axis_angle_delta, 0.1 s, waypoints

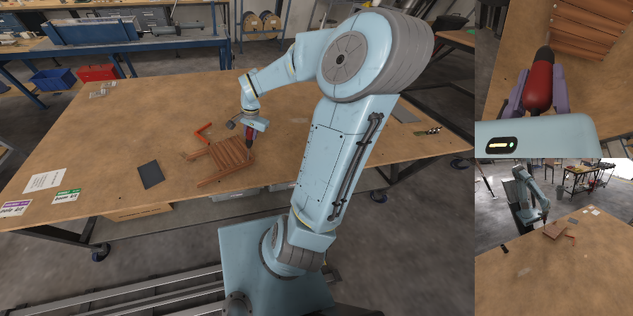R 468 40 225, -6 7 -100, 71 70 0, 30. Base. Camera 13 170 675, 60 -12 -79, -20 -98 0

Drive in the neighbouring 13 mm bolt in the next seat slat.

position: 0.0 0.0 -0.4; rotation: 0.48 0.88 0.05 0.3; gripper: 0.0
base: 0.0 0.0 0.0
